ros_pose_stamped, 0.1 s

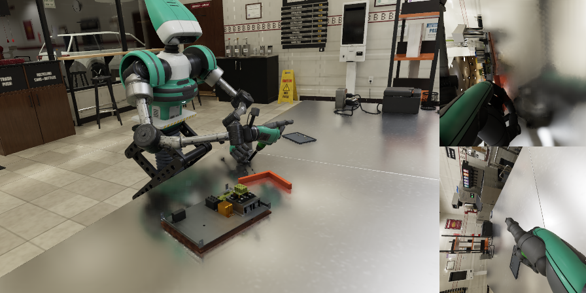R 581 -42 165, -18 96 19, 83 25 -49, 0, tips 66 95 80, 22 45 77, 5 43 76, -11 41 74, -29 45 75. L 494 -104 3, 75 0 -66, 0 100 0, 0, tips 18 -39 106, 20 -52 108, 6 -44 65, -10 -42 58, -21 -41 53. Base. Camera 1033 -1159 484, -51 80 -32, 85 52 -6
right_pose: {position: {x: 0.5807, y: -0.0423, z: 0.1648}, orientation: {x: -0.520, y: -0.368, z: -0.320, w: 0.701}}
right_gripper: {position: 0.0000}
right_thumb: {thumb_x: 0.0657, thumb_y: 0.0950, thumb_z: 0.0801}
right_index: {index_x: 0.0217, index_y: 0.0453, index_z: 0.0768}
right_middle: {middle_x: 0.0047, middle_y: 0.0432, middle_z: 0.0759}
right_ring: {ring_x: -0.0112, ring_y: 0.0407, ring_z: 0.0744}
right_little: {little_x: -0.0286, little_y: 0.0446, little_z: 0.0750}
left_pose: {position: {x: 0.4937, y: -0.1043, z: 0.0034}, orientation: {x: -0.001, y: 0.911, z: 0.000, w: 0.413}}
left_gripper: {position: 0.0000}
left_thumb: {thumb_x: 0.0185, thumb_y: -0.0386, thumb_z: 0.1062}
left_index: {index_x: 0.0195, index_y: -0.0516, index_z: 0.1079}
left_middle: {middle_x: 0.0065, middle_y: -0.0443, middle_z: 0.0651}
left_ring: {ring_x: -0.0097, ring_y: -0.0418, ring_z: 0.0581}
left_little: {little_x: -0.0214, little_y: -0.0412, little_z: 0.0528}
base: {forward: 0.0000, left: 0.0000, turn_left: 0.000}

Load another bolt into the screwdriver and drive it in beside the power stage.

right_pose: {position: {x: 0.5792, y: -0.0418, z: 0.1601}, orientation: {x: -0.521, y: -0.360, z: -0.320, w: 0.704}}
right_thumb: {thumb_x: 0.0645, thumb_y: 0.0952, thumb_z: 0.0804}
right_index: {index_x: 0.0222, index_y: 0.0465, index_z: 0.0743}
right_middle: {middle_x: 0.0047, middle_y: 0.0448, middle_z: 0.0730}
right_ring: {ring_x: -0.0113, ring_y: 0.0410, ring_z: 0.0717}
right_little: {little_x: -0.0288, little_y: 0.0448, little_z: 0.0740}
left_pose: {position: {x: 0.4948, y: -0.1044, z: 0.0018}, orientation: {x: -0.002, y: 0.911, z: 0.001, w: 0.413}}
left_thumb: {thumb_x: 0.0178, thumb_y: -0.0426, thumb_z: 0.1042}
left_index: {index_x: 0.0199, index_y: -0.0482, index_z: 0.1059}
left_middle: {middle_x: 0.0065, middle_y: -0.0443, middle_z: 0.0650}
left_ring: {ring_x: -0.0098, ring_y: -0.0419, ring_z: 0.0579}
left_little: {little_x: -0.0210, little_y: -0.0406, little_z: 0.0532}
base: {forward: -0.0001, left: -0.0002, turn_left: 0.000}
